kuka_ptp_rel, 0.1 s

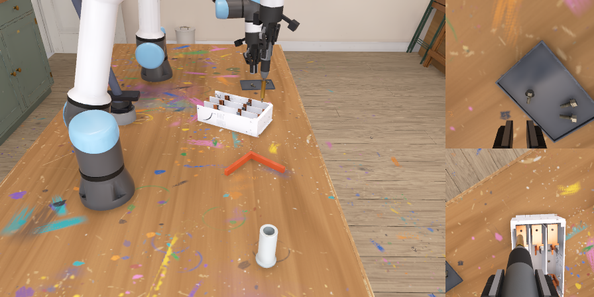R joints 29 17 82 99 88 58, 530 -3 1031, -2 2 -100, -50 -87 -1, 32. L joints -6 5 126 132 80 -43, 511 289 856, 4 -17 -98, 61 79 -11, 14. Camera 396 -1185 1437, -1 83 -56, 100 1 0

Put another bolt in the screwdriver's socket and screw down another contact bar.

R: GRIP(22.4)
L: PTP_REL {A1 0.50, A2 1.06, A3 0.65, A4 2.47, A5 1.07, A6 -0.97}
